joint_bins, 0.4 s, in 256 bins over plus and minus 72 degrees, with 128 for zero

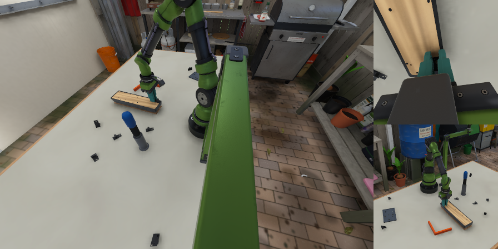R joints 35 18 21 125 -22 45 -12, 319 -88 60, 0 0 -100, -10 -99 0, 13. Camera -3 427 540, 14 -60 -78, -97 -23 0

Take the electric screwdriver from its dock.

127 126 129 121 126 142 123 34
